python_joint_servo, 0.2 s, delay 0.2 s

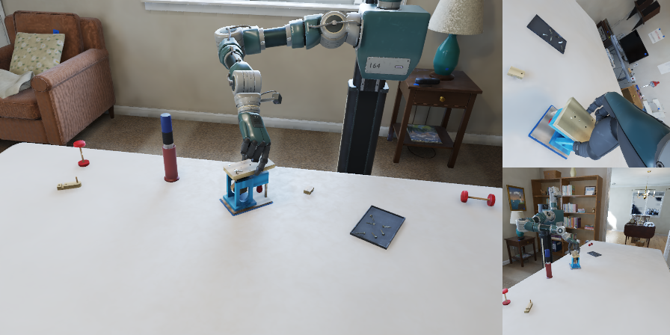R joints 32 81 -40 107 76 -46 -19, 520 -366 116, 17 -21 -96, 79 61 0, 36, tips 15 11 125, 15 80 125, 6 45 63, -11 43 56, -22 42 51. Torso joints 647. Base. Camera 1442 -235 662, -85 -12 -51, -15 99 1
arm.servo_j([0.564, 1.410, -0.697, 1.859, 1.329, -0.795, -0.328])
arm.gripper.move(0.036)
arm.move_thumb(0.015, 0.011, 0.125)
arm.move_index(0.015, 0.080, 0.125)
arm.move_middle(0.006, 0.045, 0.063)
arm.move_ring(-0.011, 0.043, 0.056)
arm.move_little(-0.022, 0.042, 0.051)
torso.move(0.647)
base.move(0.000, 0.000, 0.000)

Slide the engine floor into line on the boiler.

arm.gripper.move(0.021)
arm.move_thumb(0.015, 0.030, 0.123)
arm.move_index(0.017, 0.062, 0.122)
arm.move_middle(0.006, 0.044, 0.063)
arm.move_ring(-0.011, 0.043, 0.055)
arm.move_little(-0.021, 0.042, 0.051)
